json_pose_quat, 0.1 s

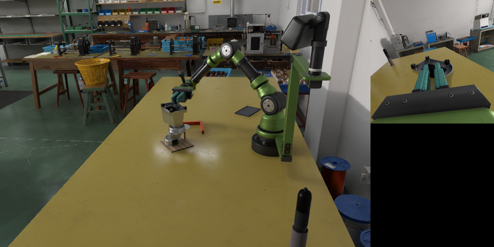R 437 -42 212, 18 98 -4, 98 -18 0, 16. Camera 173 1244 648, 16 -91 -39, -99 -16 -4
{"arm": {"position": [0.437, -0.042, 0.212], "rotation": [0.445, -0.555, -0.463, -0.530], "gripper": 0.016}}

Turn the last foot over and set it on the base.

{"arm": {"position": [0.436, -0.041, 0.210], "rotation": [0.440, -0.557, -0.466, -0.528], "gripper": 0.031}}
